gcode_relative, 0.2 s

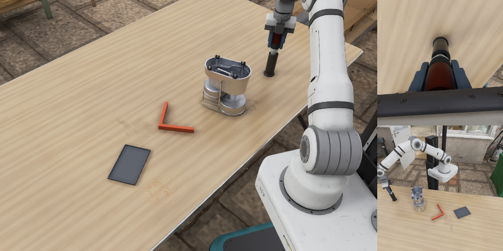R -147 -642 909, 0 0 -100, -87 49 0, 37. Base. Camera 508 372 1679, -19 -65 -74, -96 27 1

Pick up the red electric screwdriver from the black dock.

G91 G1 X-0.5 Y-1.0 Z29.3 A0.0 B0.0 C0.0 S0.2
